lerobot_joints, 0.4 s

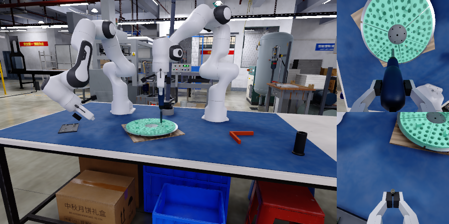R joints -5 28 1 121 24 72 20, 502 -315 84, -55 42 -72, 62 78 -1, 2. L joints 8 -9 35 144 7 44 -37, 391 52 228, 0 1 -100, -97 -25 0, 36. Camera 1406 326 380, -95 -21 -24, -22 97 1
{"right_j1.pos": -4.6, "right_j2.pos": 27.8, "right_j3.pos": 1.5, "right_j4.pos": 120.5, "right_j5.pos": 24.1, "right_j6.pos": 71.5, "right_j7.pos": 19.5, "right_grip.pos": 2, "left_j1.pos": 8.5, "left_j2.pos": -9.1, "left_j3.pos": 34.8, "left_j4.pos": 144.1, "left_j5.pos": 6.9, "left_j6.pos": 43.6, "left_j7.pos": -37.4, "left_grip.pos": 45}

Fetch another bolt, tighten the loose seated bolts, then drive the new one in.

{"right_j1.pos": -6.9, "right_j2.pos": 32.7, "right_j3.pos": 2.7, "right_j4.pos": 116.4, "right_j5.pos": 36.5, "right_j6.pos": 81.8, "right_j7.pos": 22.5, "right_grip.pos": 0, "left_j1.pos": 8.5, "left_j2.pos": -9.2, "left_j3.pos": 34.8, "left_j4.pos": 144.1, "left_j5.pos": 7.0, "left_j6.pos": 43.8, "left_j7.pos": -37.4, "left_grip.pos": 33}
